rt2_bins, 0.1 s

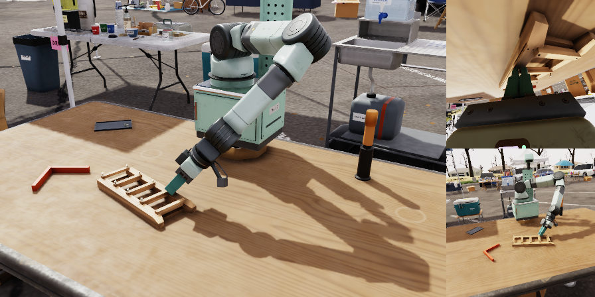R 418 19 43, 21 -62 -76, 97 26 5, 6. Camera 1232 675 616, -78 -47 -40, -52 86 0

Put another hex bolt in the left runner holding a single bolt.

0 128 128 128 128 128 128 255
